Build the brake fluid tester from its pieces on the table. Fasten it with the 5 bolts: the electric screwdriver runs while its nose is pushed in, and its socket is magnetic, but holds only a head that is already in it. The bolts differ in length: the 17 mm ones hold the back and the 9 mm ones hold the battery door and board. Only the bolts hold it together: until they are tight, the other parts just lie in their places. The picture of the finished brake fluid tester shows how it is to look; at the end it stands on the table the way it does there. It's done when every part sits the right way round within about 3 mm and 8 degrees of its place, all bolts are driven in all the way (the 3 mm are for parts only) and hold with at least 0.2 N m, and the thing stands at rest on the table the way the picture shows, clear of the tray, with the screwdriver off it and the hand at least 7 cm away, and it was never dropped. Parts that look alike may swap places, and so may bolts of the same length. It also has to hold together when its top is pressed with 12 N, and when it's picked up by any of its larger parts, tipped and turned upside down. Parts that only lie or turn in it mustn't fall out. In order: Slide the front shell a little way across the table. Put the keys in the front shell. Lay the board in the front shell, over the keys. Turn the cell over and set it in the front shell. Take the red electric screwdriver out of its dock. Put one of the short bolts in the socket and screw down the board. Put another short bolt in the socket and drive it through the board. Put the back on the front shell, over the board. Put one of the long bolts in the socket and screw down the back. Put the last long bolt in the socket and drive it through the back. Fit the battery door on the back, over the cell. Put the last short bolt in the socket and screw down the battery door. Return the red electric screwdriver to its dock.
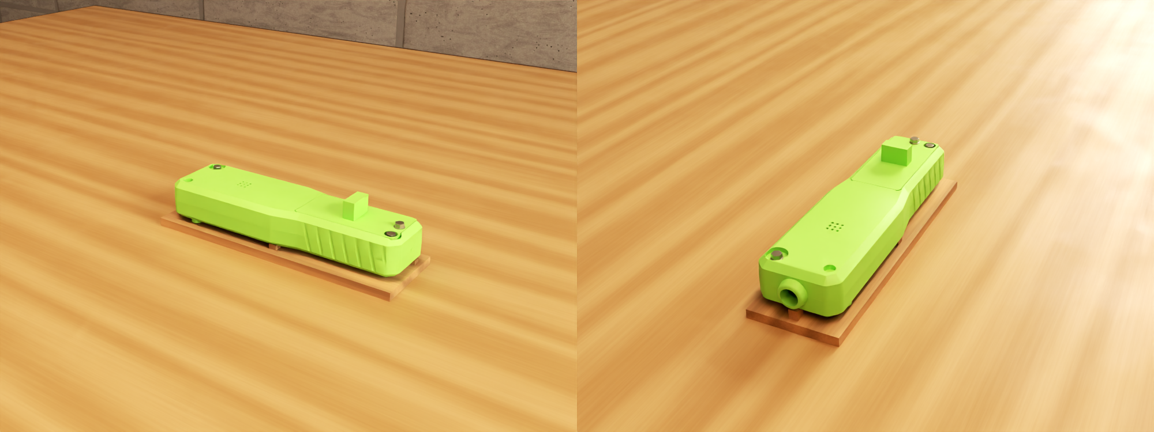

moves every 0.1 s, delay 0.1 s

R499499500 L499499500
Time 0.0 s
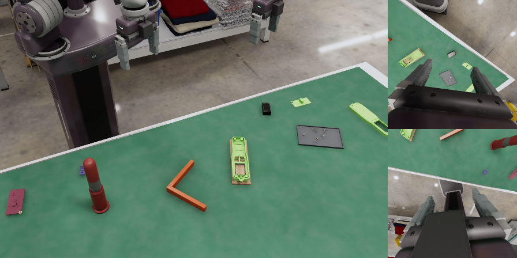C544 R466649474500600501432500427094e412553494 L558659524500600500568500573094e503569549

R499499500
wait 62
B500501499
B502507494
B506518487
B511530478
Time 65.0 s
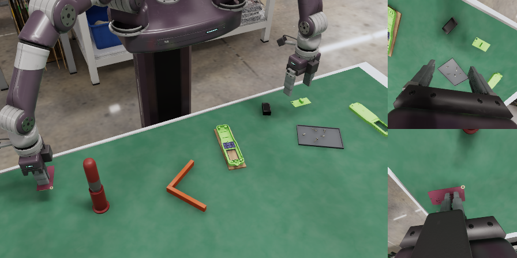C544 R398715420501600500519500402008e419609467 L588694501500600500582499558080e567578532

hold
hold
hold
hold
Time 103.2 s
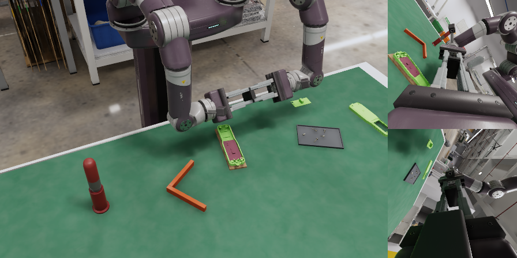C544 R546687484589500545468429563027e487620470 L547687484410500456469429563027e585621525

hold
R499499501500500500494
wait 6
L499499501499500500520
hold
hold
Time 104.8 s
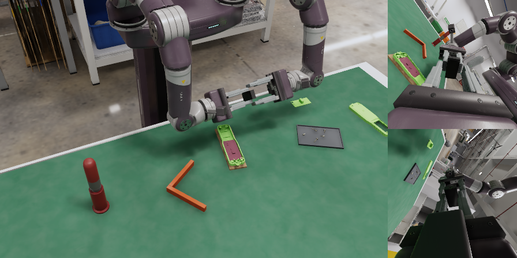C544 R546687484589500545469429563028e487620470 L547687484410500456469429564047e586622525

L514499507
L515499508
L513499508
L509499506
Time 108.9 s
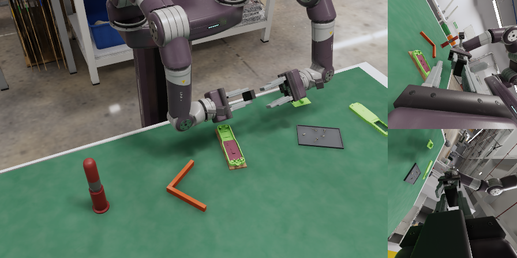C544 R546687484589500545469429563028e487620470 L559689482415507448462424553047e590621529

R501498499499501501500e498499506 L504501492505495499500
R504497497498502502500 L511504480512488499500
R508498492496504505500 L517507474516484499500
R512500487494507508500 L521508473517482499500
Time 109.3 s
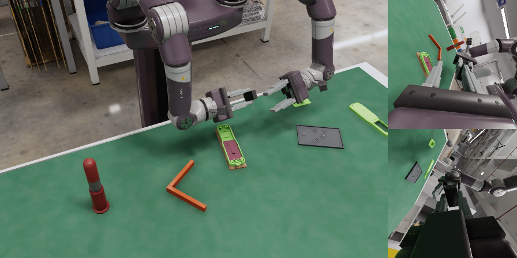C544 R547687483590503543472429565028e486619472 L562690477421514440456419539047e590619529

R516502482492510512500 L523508475517480500500
R518504478491513515500 L523506477517480501500
R515506475491515517500 L524506480516480502500
R511508474491515518500 L525506482516479503500
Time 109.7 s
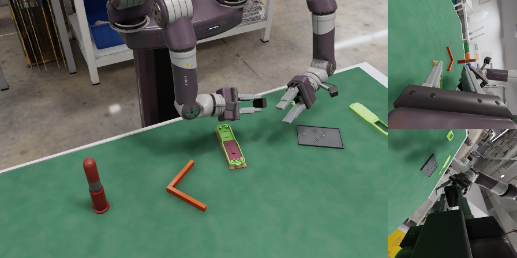C544 R554689474593525527496434575028e488610475 L572694466439529427451413506047e588614528

R507509474492515518500 L525506485515478504500
R504509475493515518500 L525505487515479505500
R500510478495516519500 L524504490514479505500
R496510479496516519500 L524503493513479505500
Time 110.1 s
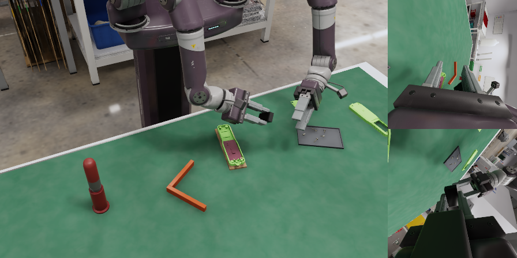C544 R557693463586550504528445578028e491601480 L582697460459543419461412473047e587609527

R491510482497516519500 L524503496512478506500
R487510484497516519500 L523502498512478507500
R483510488499516520500 L522502500512478507500
R479511491500516520500 L521501502511478507500
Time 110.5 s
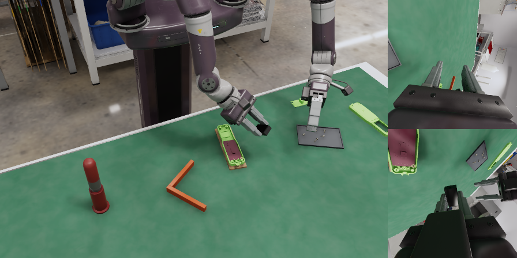C544 R553699456568572484559460570028e494594486 L593698458480554418482416449047e585605526

R476510495501516520500 L519501505510478508500
R473511500501516520500 L518501507510478509500
R472510507503516520500 L517501509510477509500
R472511515506515519500 L516501510509477509500
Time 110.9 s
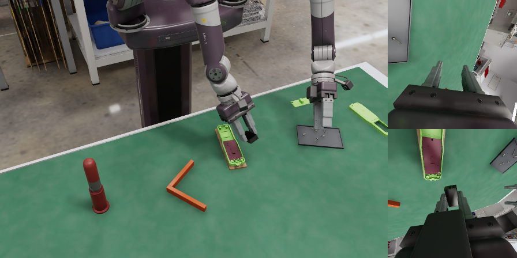C544 R543704454540588474582479553028e496591491 L601700460498565424511424435047e583600526

R474510524509514518500 L514501511509477509500
R476511531511514516500 L512500513508478509500
R481513537513512514500 L510500515508478509500
R486515540514510511500e512507504 L509500516507478509500
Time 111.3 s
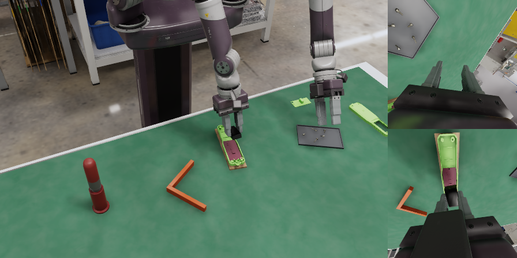C544 R533709465512598482594495533028e497593499 L607700465511574434542436436047e581595526

R491514536513508508500 L506500516507477509500
R494512530512506505500 L504499517507478509500
R497508520508503502500 L502498517507478509500
R498506511504501501500 L501499517506478509500
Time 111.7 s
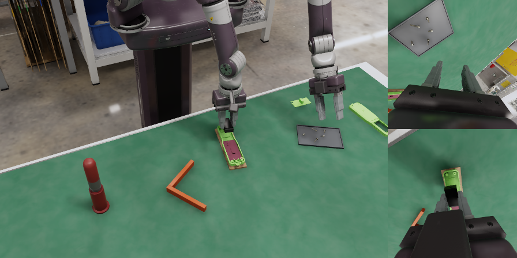C544 R530714479500600499598500522028e501596500 L610701472520582447569450448047e578591527

R498503505502501501500 L498499518506477510500
L496499518506477510500
L494498518506478509500
L491498520506478509500
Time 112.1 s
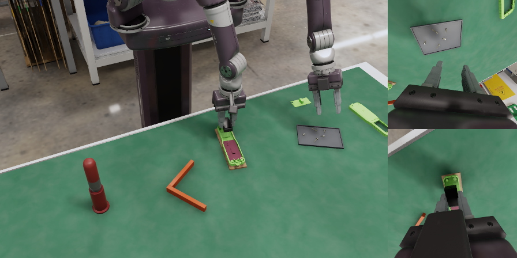C544 R530716481499600501598500521028e502597500 L610700479523589461589465471047e576588527

L489497520506478510500
L488496520506477510500
L485497520506477510500
L483496519505478510500
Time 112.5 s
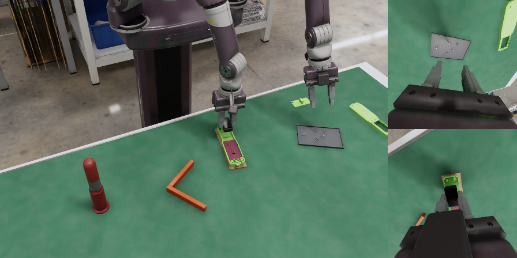C544 R530716481499600501598500521028e502597500 L606699488520595476598479501047e574583527

L481494519505478510500e492494504
L480493518506478510500
L478493517506478509500
L478493516506479509500
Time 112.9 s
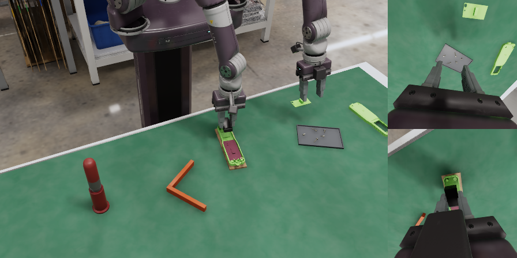C544 R530716481500600501598500521028e502598500 L598697495512599489595492531047e571580529

L480495514506482509500
L483495511505485508500
L488495507503489505500
L491497505502493503500
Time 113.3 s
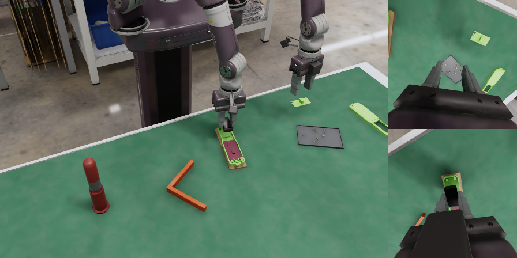C544 R530716481500600501598500521028e502598500 L591695501502600498584499554047e569578530

L494498503501496502500
hold
hold
hold
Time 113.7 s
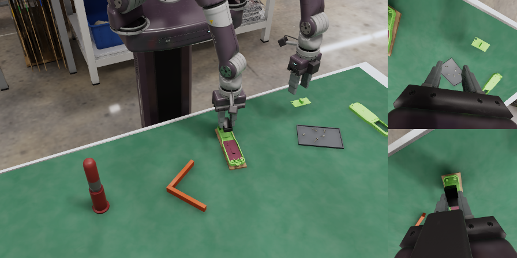C544 R530716481500600501598500521028e502598500 L589695502500600500581500558047e569577530

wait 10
R499501501
R500504501
R500508500
R501511500
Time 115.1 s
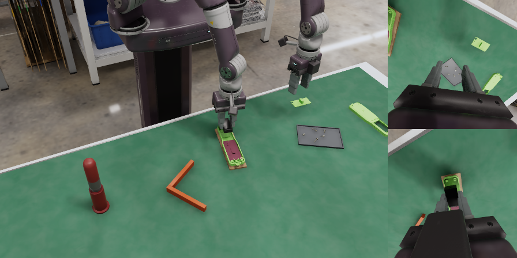C544 R530717481499600501598500521028e502599500 L589695502500600500581500558047e569577530

R501511500
R500510500
R499507500 L499499501
R498505501
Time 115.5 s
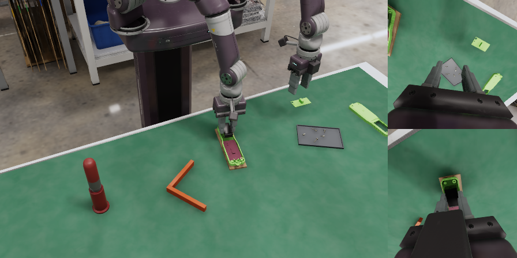C544 R531722480499600501598500521028e504603499 L589695502500600500581500558047e569577530

R499503502
R499502503
hold
R499501502
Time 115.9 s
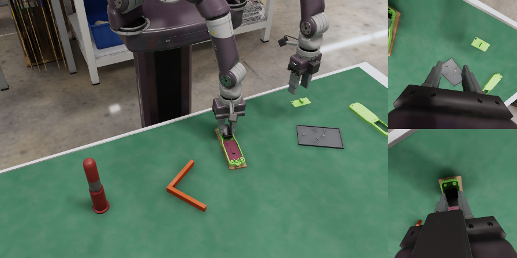C544 R531724481499600501598500521028e504605499 L589695502500600500581500558047e569577530

hold
R499501501
hold
hold
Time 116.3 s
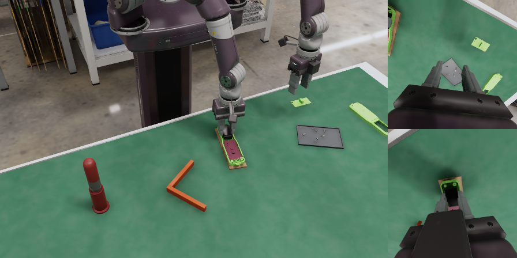C544 R531725481499600501598500521028e505605499 L589695502500600500581500558047e569577530

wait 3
R499499501500500500515
R499498501
R499498500500500499505
hold
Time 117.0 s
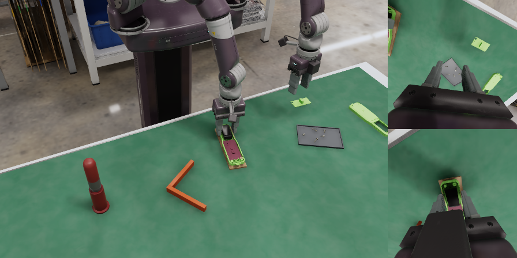C544 R531725481500600501598500521042e505605499 L589695502500600500581500558047e569577530

hold
R498499501
hold
R499497501
R499495500500500500514
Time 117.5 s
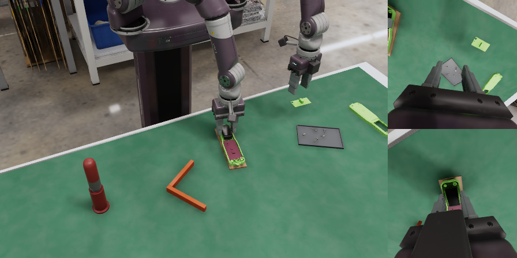C544 R530724481500600501598499521037e504605499 L589695502500600500581500558047e569577530

R499490500
R499485501
R500480501
R499479500
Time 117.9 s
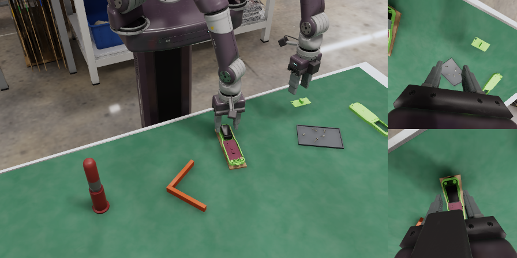C544 R530720481500600501598499521051e503602500 L589695502500600500581500558047e569577530

R499483500
R499489500
R499494501
hold
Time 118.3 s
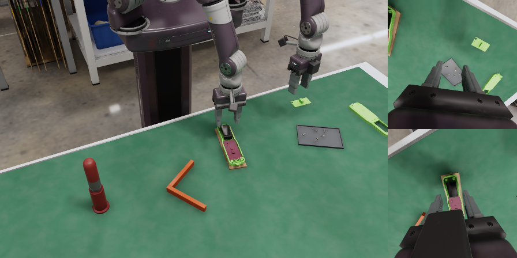C544 R530714481500600501598499521051e501596501 L589695502500600500581500558047e569577530

hold
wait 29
B500499500
B500491500
B500480500
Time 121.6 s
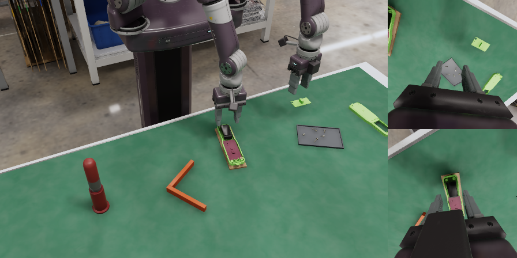C544 R530714481500600501598500521051e501596501 L589695502500600500581500558047e569577530

R497499499 B500473500
B500476500
R498499500500500500500
hold
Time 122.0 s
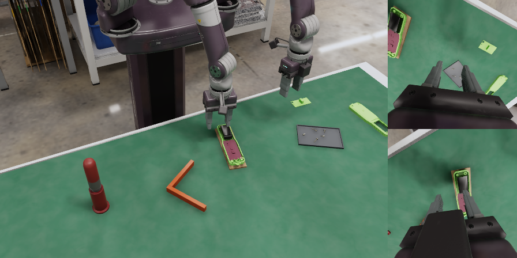C544 R521714477501600502598499521051e493596497 L580695497500600500581500558047e560577526

hold
hold
hold
hold
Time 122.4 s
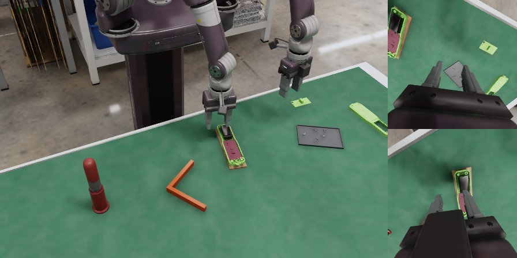C544 R522714477500600501598500521051e493596497 L581695498500600499581501558047e560577526

hold
hold
hold
hold
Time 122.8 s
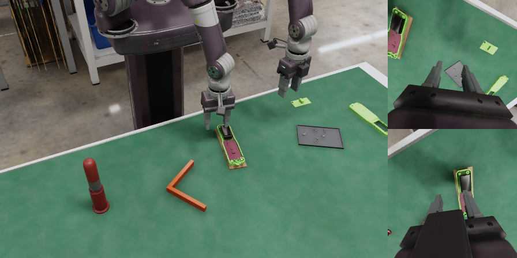C544 R521714477500600501598500521051e492596497 L580695497500600500581500558047e560577526

hold
hold
hold
R498498498500502500500
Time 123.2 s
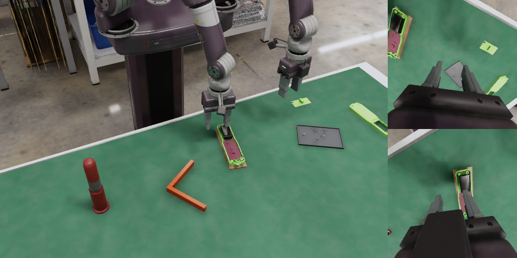C544 R522714477500600501598500521051e492596497 L580695497500600500581500558047e560577526

R497496496500505500511
R494494491500510500500
R490493485500514500500
R487491480500520500500
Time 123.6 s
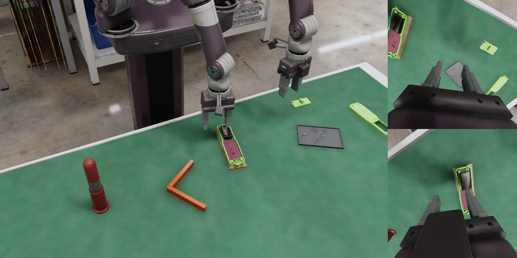C544 R521712475500600501599500514062e491595496 L580695497500600500581500558047e560577526

R484489477500524500500
R482487475500526500500
R480487475500527501500
R479487476499527501500
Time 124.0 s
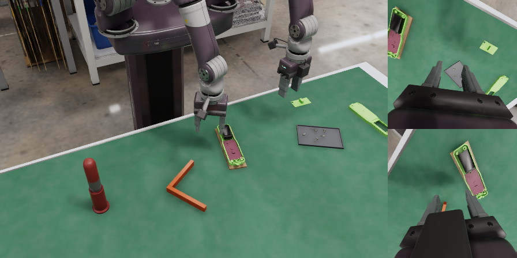C544 R515708465501600502598500481062e486592491 L580695497500600500581500558047e560577526

R478488476499527501500
R477487477500527500500
R477487478500527500500
R475486479500527501500
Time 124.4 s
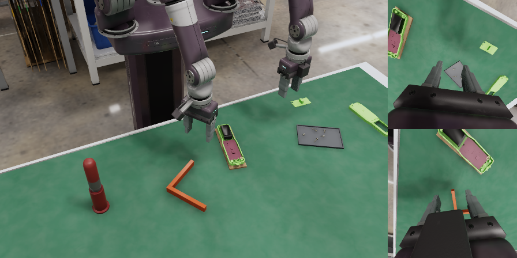C544 R506703455501600502583500444062e479589486 L580695497500600500581500558047e560577526

R474485480500527501500
R473485481500528501500
R472486482499528501500
R471487483499527501500
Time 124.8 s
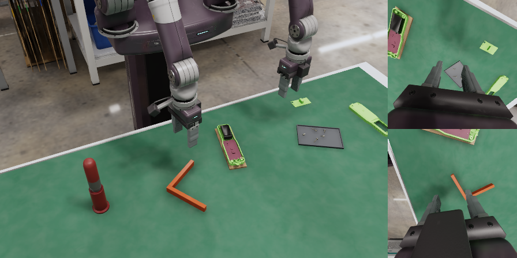C544 R495697446501600502554501416062e472585483 L580695497500600500581500558047e560577526

R471487484500527501500
R471488485500527500500
R469488487500527500500
R469488488500527501500
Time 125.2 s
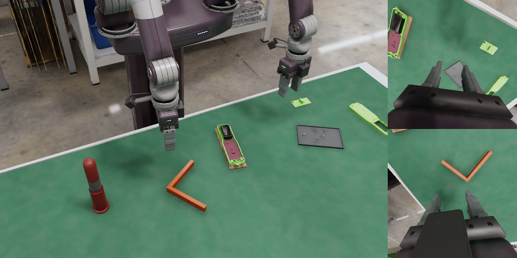C544 R483692439501600501517501401062e464582481 L580695497500600500581500558047e560577526

R469488490500527501500
R468488491500527501500
R467487492500527501500
R467486492500527501500
